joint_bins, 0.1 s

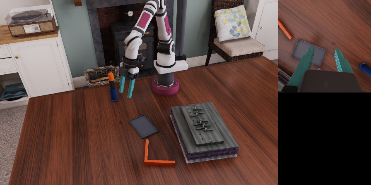R joints 40 16 99 -28 64 4, 298 -302 1000, 4 -23 -97, -84 -54 10, 42. Camera 1127 -416 1604, -79 17 -59, 25 97 -5

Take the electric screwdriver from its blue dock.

141 123 133 133 128 114 140
